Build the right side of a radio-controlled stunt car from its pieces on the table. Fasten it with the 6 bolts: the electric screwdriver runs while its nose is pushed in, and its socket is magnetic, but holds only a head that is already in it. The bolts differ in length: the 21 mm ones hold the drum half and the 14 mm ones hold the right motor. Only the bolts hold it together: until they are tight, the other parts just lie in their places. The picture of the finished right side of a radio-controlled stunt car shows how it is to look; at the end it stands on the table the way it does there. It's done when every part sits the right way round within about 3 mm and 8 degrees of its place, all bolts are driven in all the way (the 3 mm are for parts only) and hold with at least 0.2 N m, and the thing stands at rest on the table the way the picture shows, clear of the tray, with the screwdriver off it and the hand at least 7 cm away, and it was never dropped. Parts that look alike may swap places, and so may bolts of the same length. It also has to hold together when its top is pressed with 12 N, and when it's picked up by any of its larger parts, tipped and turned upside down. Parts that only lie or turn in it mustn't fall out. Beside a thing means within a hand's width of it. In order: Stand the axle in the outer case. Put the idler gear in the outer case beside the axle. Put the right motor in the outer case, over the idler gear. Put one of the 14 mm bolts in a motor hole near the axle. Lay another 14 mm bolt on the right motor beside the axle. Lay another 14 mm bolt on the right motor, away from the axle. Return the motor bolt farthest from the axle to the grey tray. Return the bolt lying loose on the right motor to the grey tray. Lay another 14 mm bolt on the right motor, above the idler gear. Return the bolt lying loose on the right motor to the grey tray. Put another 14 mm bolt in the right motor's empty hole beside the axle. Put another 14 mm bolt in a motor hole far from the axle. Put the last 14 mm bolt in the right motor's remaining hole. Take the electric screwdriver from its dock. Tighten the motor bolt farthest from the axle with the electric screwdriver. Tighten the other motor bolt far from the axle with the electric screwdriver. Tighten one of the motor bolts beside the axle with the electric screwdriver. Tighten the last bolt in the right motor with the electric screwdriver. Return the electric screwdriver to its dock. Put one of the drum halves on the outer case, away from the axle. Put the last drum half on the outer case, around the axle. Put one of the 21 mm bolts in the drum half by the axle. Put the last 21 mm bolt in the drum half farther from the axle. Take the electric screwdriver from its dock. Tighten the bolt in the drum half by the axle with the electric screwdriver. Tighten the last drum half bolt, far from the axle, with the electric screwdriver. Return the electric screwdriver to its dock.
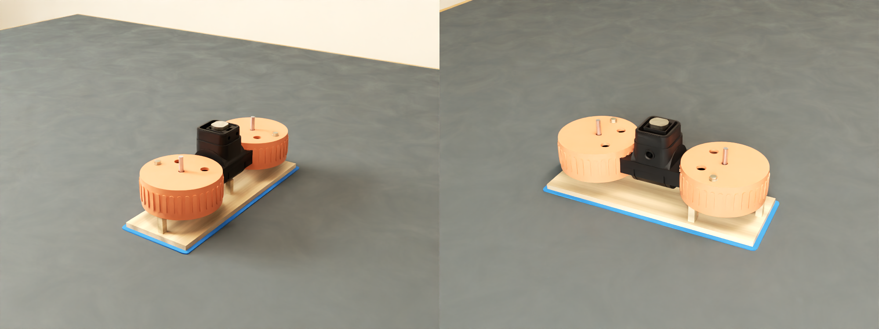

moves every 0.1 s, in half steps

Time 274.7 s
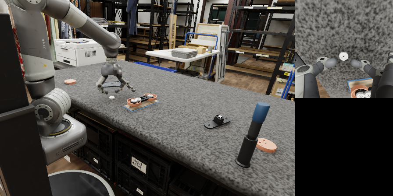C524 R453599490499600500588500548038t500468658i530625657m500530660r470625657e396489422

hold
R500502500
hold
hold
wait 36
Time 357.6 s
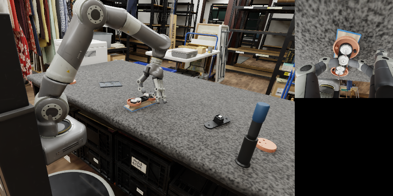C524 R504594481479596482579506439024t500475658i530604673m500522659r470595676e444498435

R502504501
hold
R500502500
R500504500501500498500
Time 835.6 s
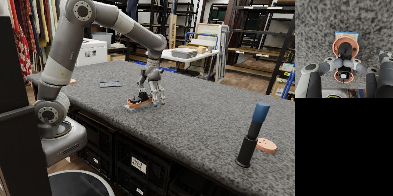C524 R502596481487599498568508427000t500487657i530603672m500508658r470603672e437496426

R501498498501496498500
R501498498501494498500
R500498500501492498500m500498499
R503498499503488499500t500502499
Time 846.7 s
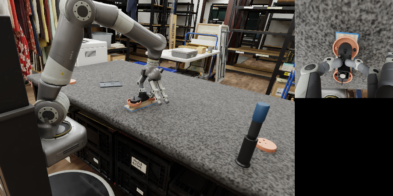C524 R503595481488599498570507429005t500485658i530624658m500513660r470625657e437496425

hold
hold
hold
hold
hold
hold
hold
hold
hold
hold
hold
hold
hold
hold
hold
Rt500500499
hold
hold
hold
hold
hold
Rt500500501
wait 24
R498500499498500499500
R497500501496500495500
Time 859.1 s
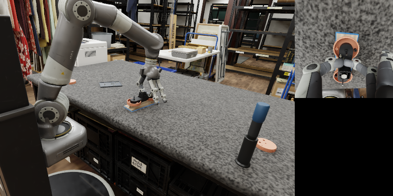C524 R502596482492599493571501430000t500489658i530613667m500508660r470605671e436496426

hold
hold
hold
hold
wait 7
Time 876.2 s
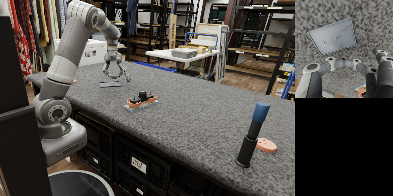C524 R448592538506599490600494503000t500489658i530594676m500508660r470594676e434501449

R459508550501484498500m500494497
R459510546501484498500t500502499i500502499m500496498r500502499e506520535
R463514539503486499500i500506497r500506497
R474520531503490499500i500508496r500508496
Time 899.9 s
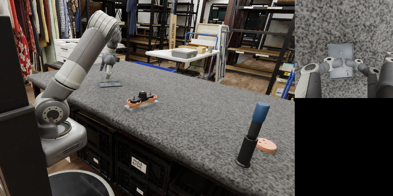C524 R434594548480598500466493594005t500485658i530623659m500513660r470625657e453510450

R496502503492440510500
R496502503493438508500
R495504502493438508500
R496504503492438507500
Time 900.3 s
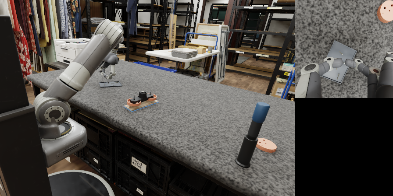C524 R434595548477596485427493568005t500485658i530623659m500513660r470625657e457518459

R495502504491438504500
R494502503491438504500e485530553
R492502502490440501500
R492504502490442501500
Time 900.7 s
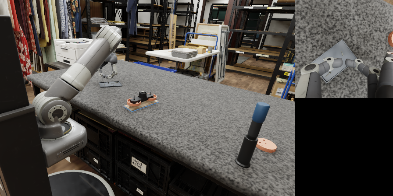C524 R432595549484594469404493528005t500485658i530623659m500513660r470625657e454524470

R492506502491446500500
R495510502492454498500
R495512502492464498500
R496512500494474499500
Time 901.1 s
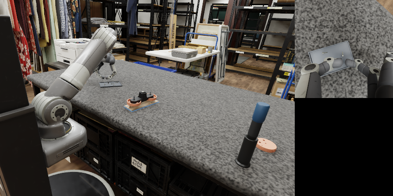C524 R431597549496592461400494496005t500485658i530623659m500513660r470625657e447526478

R497512501498484499500
R497510501500492500500
R500508500
hold
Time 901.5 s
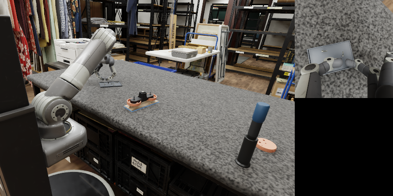C524 R431599549498592460401494491005t500485658i530623659m500513660r470625657e446527479

hold
hold
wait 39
R500502496
R500506491
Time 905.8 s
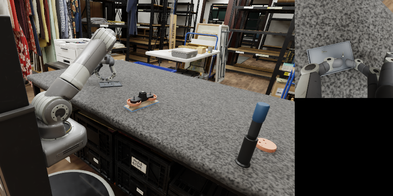C524 R431600548498592460401494491005t500485658i530623659m500513660r470625657e446527479

R501512487e514500492
R502514483
R503516481
R502516483
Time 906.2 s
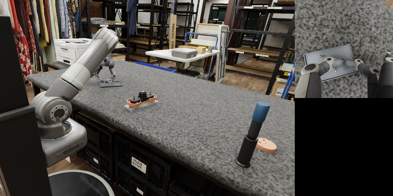C524 R431603545498592460401494491005t500485658i530623659m500513660r470625657e449526476

R502514488498502499500
R501508494
R501506498
hold
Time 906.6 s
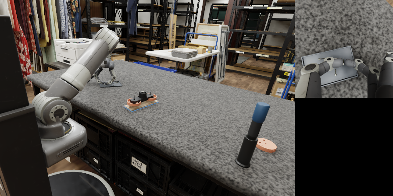C524 R432605543498591459401494492005t500485658i530623659m500513660r470625657e450526475

hold
hold
hold
hold
hold
hold
hold
hold
hold
hold
hold
hold
hold
hold
hold
hold
hold
hold
R499500502
hold
hold
R500500500
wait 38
R500502500
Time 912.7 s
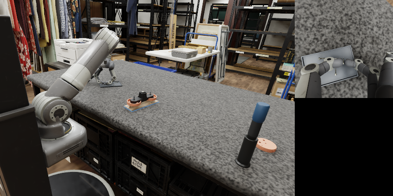C524 R432605544498591459401494492005t500485658i530623659m500513660r470625657e450527476

hold
R500500500
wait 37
R501498498
hold
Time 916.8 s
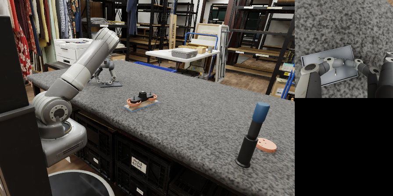C524 R432605544498591459401494492005t500485658i530623659m500513660r470625657e450527476

hold
hold
hold
R500500500
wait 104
R499500502
hold
hold
hold
hold
hold
hold
hold
hold
hold
hold
hold
hold
hold
hold
hold
hold
hold
hold
hold
hold
R501500498
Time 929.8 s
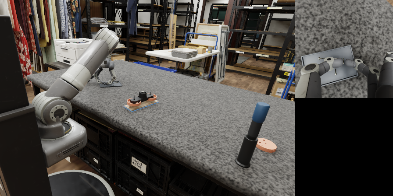C524 R432605544498591459401494492005t500485658i530623659m500513660r470625657e450527476

hold
R503500499
hold
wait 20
R498500499
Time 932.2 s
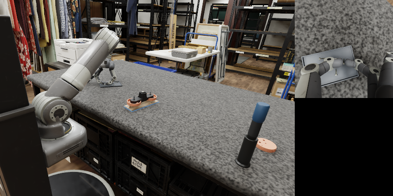C524 R432605544498591459401494492005t500485658i530623659m500513660r470625657e450527476

hold
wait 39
R500498500
hold
hold
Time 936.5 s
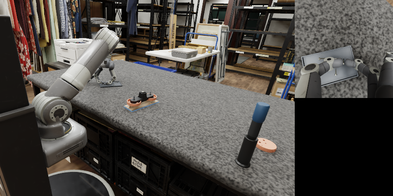C524 R432605544498591459401494492005t500485658i530623659m500513660r470625657e450526476

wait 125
R500502500
hold
hold
hold
hold
hold
hold
hold
hold
hold
hold
hold
hold
hold
hold
hold
hold
hold
hold
hold
hold
hold
hold
hold
hold
hold
hold
hold
hold
hold
hold
hold
hold
hold
hold
hold
hold
hold
hold
hold
hold
hold
hold
hold
hold
hold
hold
hold
hold
hold
hold
hold
hold
hold
hold
hold
hold
hold
hold
hold
hold
hold
hold
hold
hold
hold
hold
hold
hold
hold
hold
R500498500
R500496500
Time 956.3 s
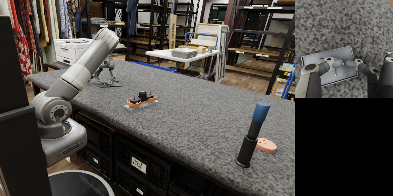C524 R432605544498591459401494492005t500485658i530623659m500513660r470625657e450527476

hold
hold
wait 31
R500502500
hold
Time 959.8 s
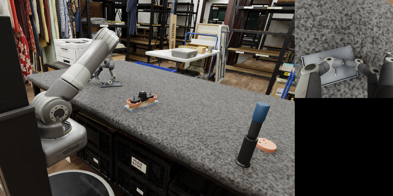C524 R432605544498591459401494492005t500485658i530623659m500513660r470625657e450526476

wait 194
Rt500504500i500502498m500496500
Rt500505500m500495500
Rm500495500
Rt500500499m500499500
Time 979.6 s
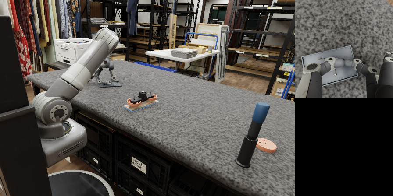C524 R432605544498591459401494492000t500489658i530622659m500509660r470625657e450526476

Rt500502499i500501499m500496498r500497503
Rt500504498i500496503m500493496r500493506
Rt500504498i500492506r500493506
Ri500492506r500492506
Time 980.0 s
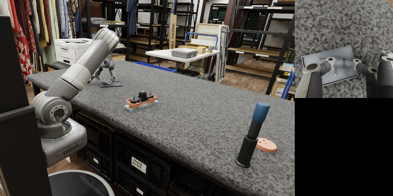C524 R432605544498591459401494492000t500489658i530612667m500508660r470619662e450526476

Ri500495503r500492506
Ri500499501r500492506
R503500499t500505497m500491495r500492506
R504498502t500508495m500486492r500492506
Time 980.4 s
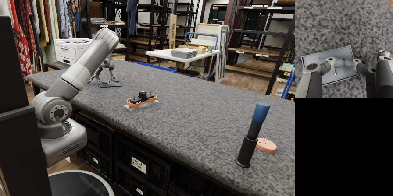C524 R432605544497591459401493492000t500489658i530608670m500508660r470616665e450526475

R502494505501500498500t500509495m500486491
R500488509r500492505
R499482513i500499500r500492505
R499480515m500485491r500493504
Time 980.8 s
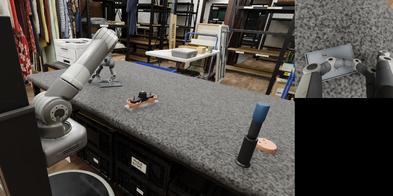C524 R432602546498592460401494492000t500489658i530606671m500508660r470607671e449526477

R499482515r500493504
R499486511r500494503
R499492506r500495503
R500496504r500496502
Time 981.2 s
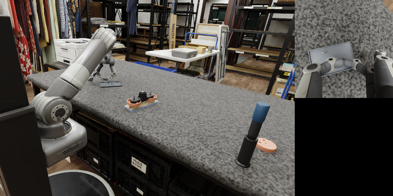C524 R432599548498592460401494491000t500489658i530602674m500508660r470600674e446527478

Rr500497501
hold
Rr500498501
Rr500497501
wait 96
R501496498
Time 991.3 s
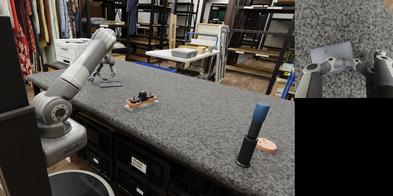C524 R432599549498592460401494491000t500489658i530602674m500508660r470594676e446527479

R501492498500502500500
R505488496503508499500e512496491
R510486494504516500500
R516482488504524500500
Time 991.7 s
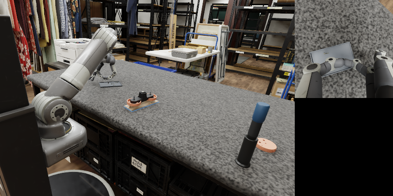C524 R433597548496592462400495498000t500489658i530602674m500508660r470594676e448526476

R517478486507530499500
R521476482510536499500
R523478479510542499500
R523478479508544498500
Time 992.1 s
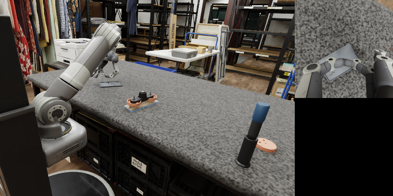C524 R437592544488595470403495525000t500489658i530602674m500508660r470594676e453520467

R523478479508544498500
R521480478509544496500e517472441
R521478478509544496500
R523478479509544496500
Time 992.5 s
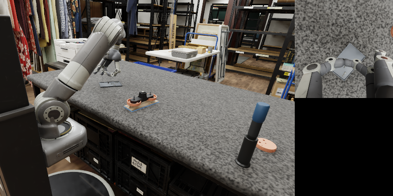C524 R442588540483597481417496556000t500489658i530602674m500508660r470594676e456514454

R521480478507544495500
R521480478507544492500
R522480480507544492500
R522480480505544491500
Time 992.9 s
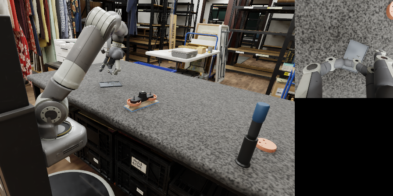C524 R447583535483598493441496580000t500489658i530602674m500508660r470594676e452506442

R522482480505544491500
R522484480505544491500
R522486480502544492500
R522488480500544491500
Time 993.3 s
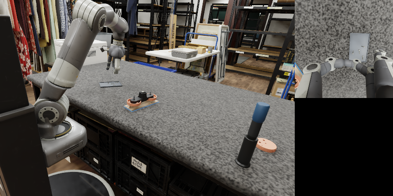C524 R452580531489599501471496596000t500489658i530602674m500508660r470594676e444500434

R522492480501544489500e462480474
R520494479501544489500
R520496479500542488500
R520496479499542490500
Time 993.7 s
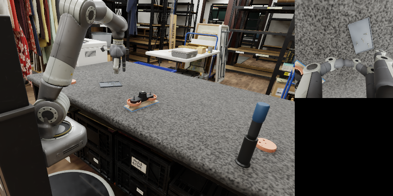C524 R457579526498600503505497600000t500489658i530602674m500508660r470594676e435496429

R520496479499544490500
R522496480497544489500
R521494482496544491500
R521494482496544491500
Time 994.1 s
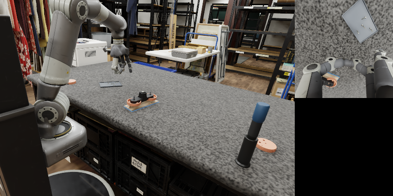C524 R462577522506600501538497592000t500489658i530602674m500508660r470594676e429494428

R521496482494544490500
R519496483493544492500
R520498484493544492500
R521498482492544493500
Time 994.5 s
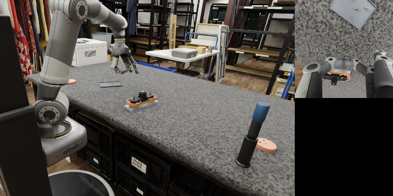C524 R466577517512599493567497574000t500489658i530602674m500508660r470594676e429494430

R523496483492544493500
R525496484491544495500
R523496483489542494500e530512516
R523498483489542494500
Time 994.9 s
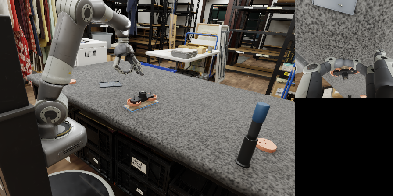C524 R471576513512598482588498547000t500489658i530602674m500508660r470594676e433496433

R521496482490544497500
R523496483489544499500
R525496484489544499500
R523498483489544499500
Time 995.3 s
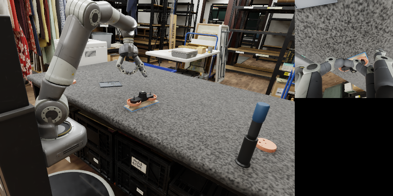C524 R476575509505596472599499515000t500489658i530602674m500508660r470594676e439499437

R522498480488544500500
R524496481488544500500
R526496482490544501500
R526496482489542503500
